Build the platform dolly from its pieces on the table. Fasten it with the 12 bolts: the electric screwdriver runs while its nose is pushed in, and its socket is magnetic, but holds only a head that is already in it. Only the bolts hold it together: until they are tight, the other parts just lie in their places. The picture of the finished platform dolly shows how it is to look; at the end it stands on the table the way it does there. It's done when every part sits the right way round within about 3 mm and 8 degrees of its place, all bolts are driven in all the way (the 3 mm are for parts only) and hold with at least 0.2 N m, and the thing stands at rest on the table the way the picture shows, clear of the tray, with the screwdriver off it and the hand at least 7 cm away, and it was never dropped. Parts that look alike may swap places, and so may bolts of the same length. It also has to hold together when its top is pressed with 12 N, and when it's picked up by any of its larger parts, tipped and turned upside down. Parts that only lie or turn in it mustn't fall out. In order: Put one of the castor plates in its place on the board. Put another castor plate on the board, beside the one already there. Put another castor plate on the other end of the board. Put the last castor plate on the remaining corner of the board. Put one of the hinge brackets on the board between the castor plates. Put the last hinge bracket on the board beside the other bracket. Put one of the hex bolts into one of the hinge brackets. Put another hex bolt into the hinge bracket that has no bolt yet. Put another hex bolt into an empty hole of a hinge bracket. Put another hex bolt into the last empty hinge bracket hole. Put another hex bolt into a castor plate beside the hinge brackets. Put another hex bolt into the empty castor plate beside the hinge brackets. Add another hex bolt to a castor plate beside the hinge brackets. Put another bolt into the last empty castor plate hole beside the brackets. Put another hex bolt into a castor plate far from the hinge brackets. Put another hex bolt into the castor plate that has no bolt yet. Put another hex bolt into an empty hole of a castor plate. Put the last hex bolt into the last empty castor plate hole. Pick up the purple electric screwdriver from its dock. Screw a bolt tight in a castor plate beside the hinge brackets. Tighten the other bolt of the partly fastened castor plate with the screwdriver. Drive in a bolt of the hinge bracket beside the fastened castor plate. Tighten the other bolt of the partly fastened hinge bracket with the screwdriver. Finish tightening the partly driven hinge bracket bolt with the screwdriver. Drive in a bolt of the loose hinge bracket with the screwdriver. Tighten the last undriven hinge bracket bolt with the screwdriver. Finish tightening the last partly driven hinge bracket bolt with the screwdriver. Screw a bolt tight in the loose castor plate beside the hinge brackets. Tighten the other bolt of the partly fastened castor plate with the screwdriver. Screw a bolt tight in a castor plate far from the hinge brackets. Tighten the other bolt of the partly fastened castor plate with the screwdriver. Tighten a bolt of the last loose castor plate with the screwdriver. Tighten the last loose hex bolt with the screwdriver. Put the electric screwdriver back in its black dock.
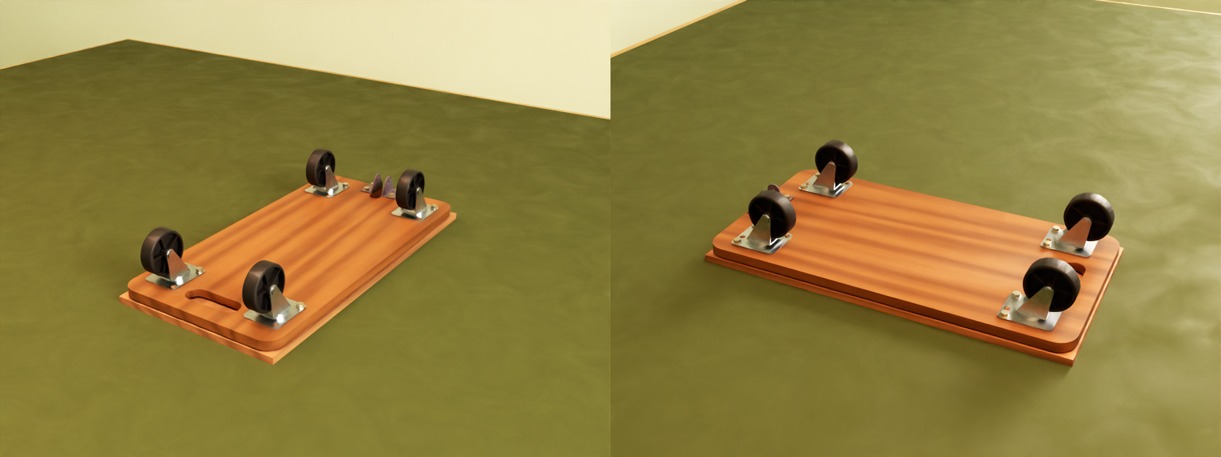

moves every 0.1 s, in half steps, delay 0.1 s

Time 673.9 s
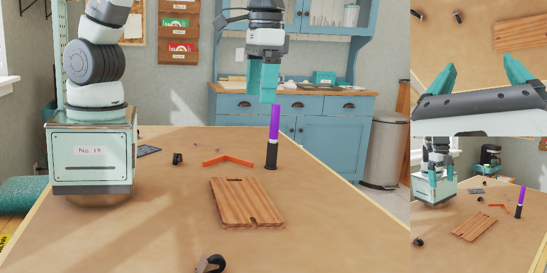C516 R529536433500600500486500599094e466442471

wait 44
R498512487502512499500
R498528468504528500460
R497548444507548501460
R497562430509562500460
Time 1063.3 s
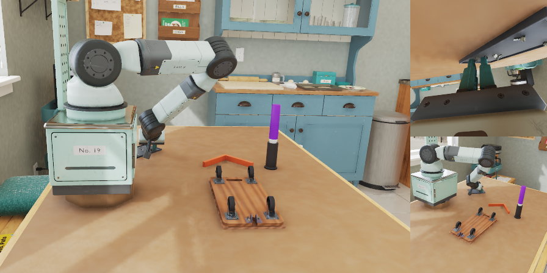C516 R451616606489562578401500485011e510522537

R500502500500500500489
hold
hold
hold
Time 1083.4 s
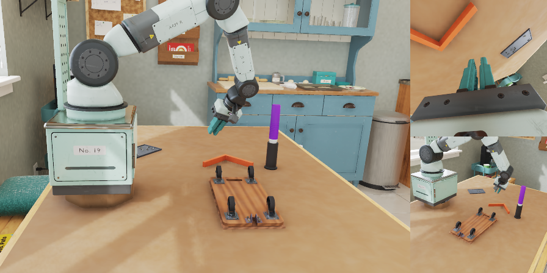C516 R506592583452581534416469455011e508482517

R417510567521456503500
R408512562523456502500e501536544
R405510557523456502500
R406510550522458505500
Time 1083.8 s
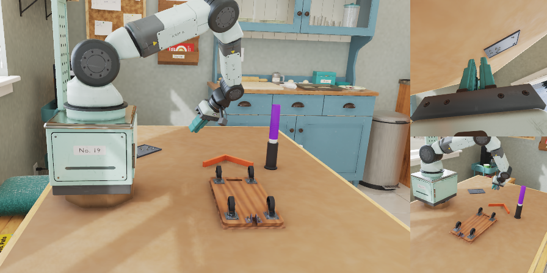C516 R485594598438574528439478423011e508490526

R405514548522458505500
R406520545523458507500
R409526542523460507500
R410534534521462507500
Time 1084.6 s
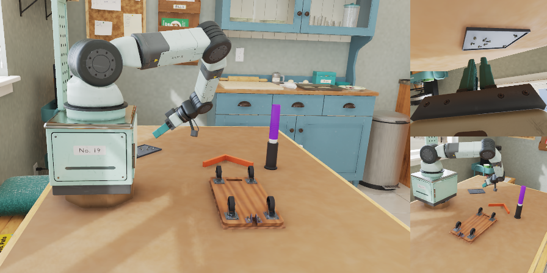C516 R452606610422562512484499401011e505513544

R492508502
hold
hold
hold
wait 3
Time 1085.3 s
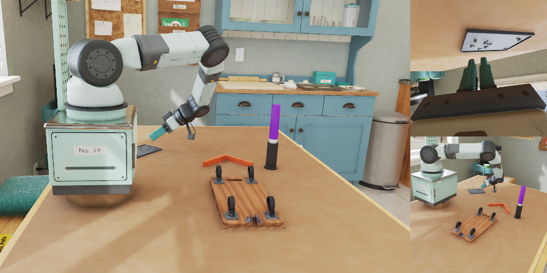C516 R451607610422562512485500401011e504514545

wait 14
R500506500
R500516500
R499526498
R499532498
R500530500
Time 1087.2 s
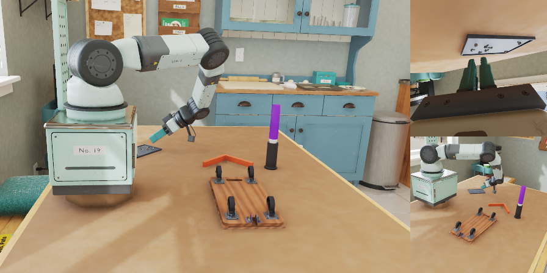C516 R451611610422562512485500401011e504518546

R501522502
R500514500
R500508500
R500504500
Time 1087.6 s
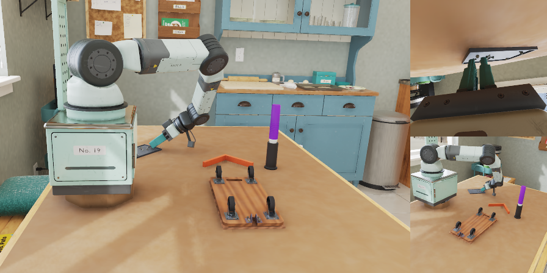C516 R451616610422562512485499401011e504521547

R500504500
R499504498
hold
R500502500
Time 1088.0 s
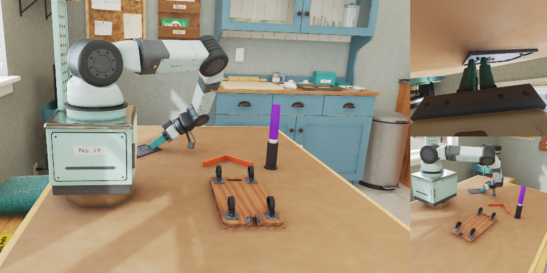C516 R451616610422562512485500401011e504521547

R500502500500500500489
hold
hold
hold
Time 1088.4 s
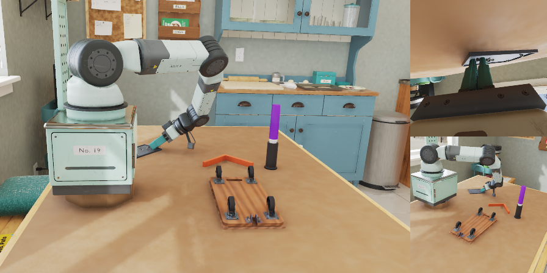C516 R451616610422562512485500401006e504521547

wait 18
R502490499
R504476500500502500500
R520462495495510498500
R543452484486520498500
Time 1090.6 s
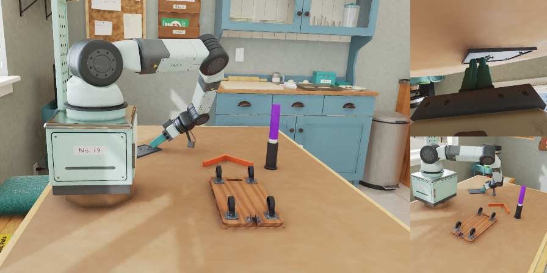C516 R452613610422562513483499401006e505517545

R566452475479532497500
R581460470474542497500
R593468462470548497500
R596472456468550498500
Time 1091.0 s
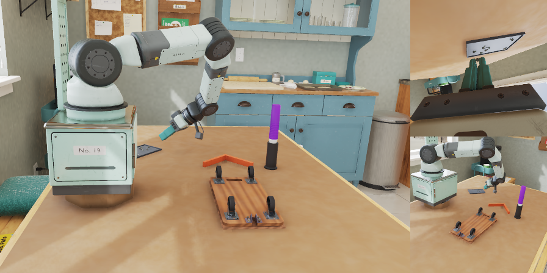C516 R467604604429567521458484410006e509503535

R595476452468552498500
R590482448469552500500e498444459
R592484442470554501500
R590488439470556503500
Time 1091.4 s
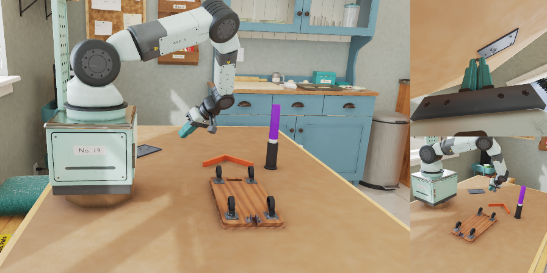C516 R489599592441574532425465443006e509491525

R584488435470556503500
R580488426469558504500
R574490422471558505500
R574494418472558507500
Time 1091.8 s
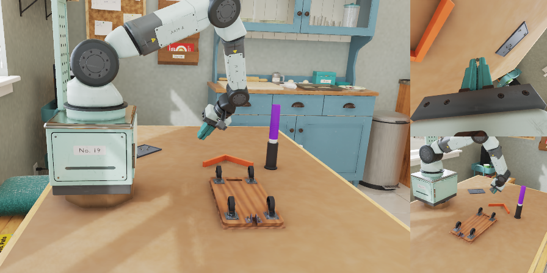C516 R506596577454580538412455488006e508482516

R569496418472558507500
R565494413472560507500
R560494413475562508500e487470477
R558496412476562509500
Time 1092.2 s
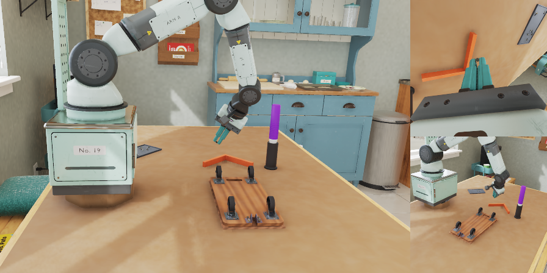C516 R518595561465585539417452529006e506475509

R554498410478562509500
R547500404478564509500
R541502400478564509500
R536502396478566510500
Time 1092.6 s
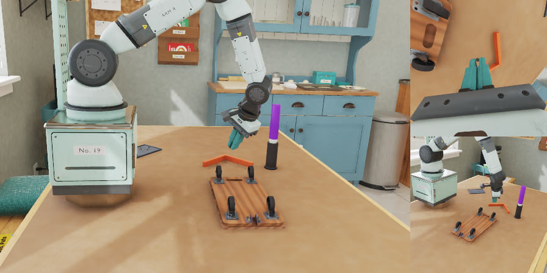C516 R529595542477590538445456571006e504471504

R531502390478568510500
R524506389478568510500
R517508392481566511500
R515508393483566510500e499496489
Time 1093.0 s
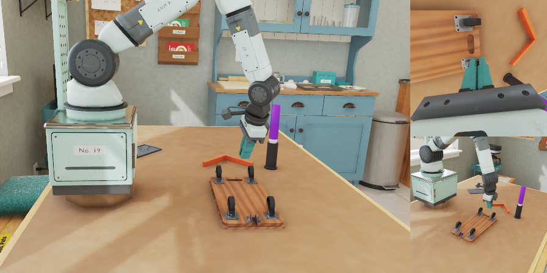C516 R536596516489594532496468595006e503469499

R511506393482568509500
R502504397482568509500
R494506394483570510500
R485510396483570510500
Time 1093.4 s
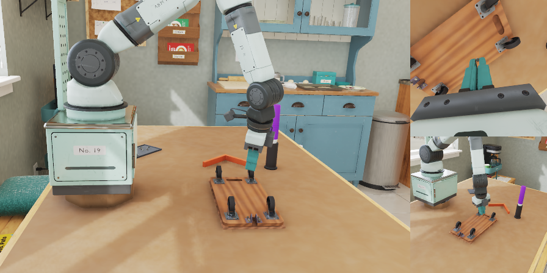C516 R537597493496597523546481587006e503469496

R477514393483572510500
R476518394485570510500
R474524395486570509500
R469530399486568507500
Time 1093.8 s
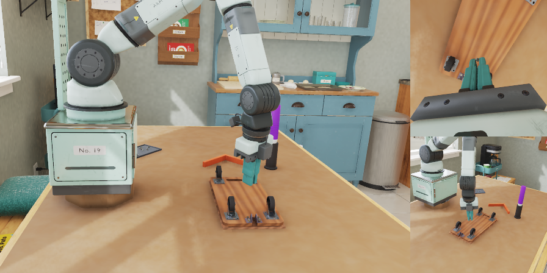C516 R532600473499599515581493558006e505472491

R471532416487558506500
R474538441491542504500e520534482
R483532464495526503500
R493516486
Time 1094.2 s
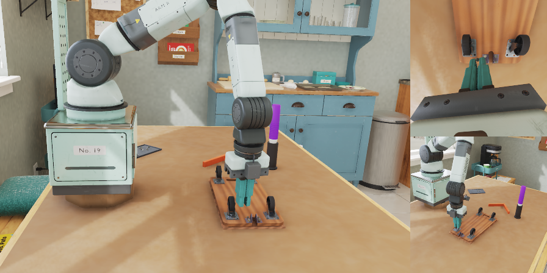C516 R527608457499600507597499523006e509478487

hold
R501498502500500500500
hold
hold
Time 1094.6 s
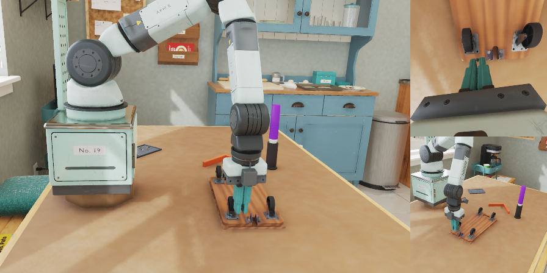C516 R526608456499600507598500521006e509478487

hold
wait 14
R498506501
R498516505
R497524508
